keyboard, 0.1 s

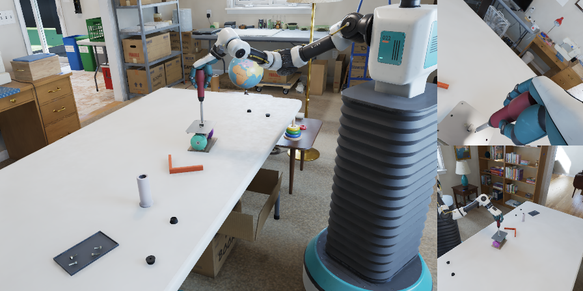R -90 409 1468, -9 100 -1, -98 -8 15, 23, tips 16 30 123, 23 68 126, 5 68 124, -10 43 56, -22 42 51. Base. Camera 682, -2 43 90, 100 4 0

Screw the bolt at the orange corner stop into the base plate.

> x15
